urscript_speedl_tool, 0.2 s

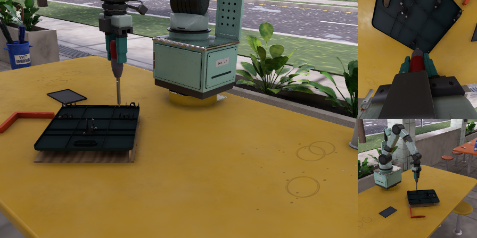R -176 244 1028, 0 100 0, -72 0 70, 35. Camera 479, 1 39 92, 100 -2 0

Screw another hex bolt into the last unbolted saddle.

speedl(in_tool([0.005, -0.034, 0.026, 0.00, 0.00, 0.00]), a=5)
rq_move(186)
